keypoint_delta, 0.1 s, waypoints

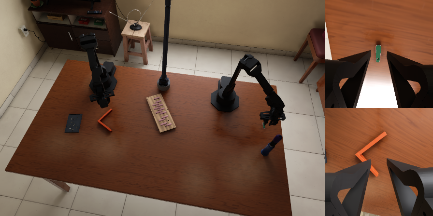R -387 1242 856, 1 100 -2, 94 0 33, 27. L 684 1336 754, 0 100 -1, -100 0 6, 27. Camera 1395, -1 83 55, 100 1 0

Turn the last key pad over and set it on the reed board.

R500501500501500500501500500 L502525519500499501501499501
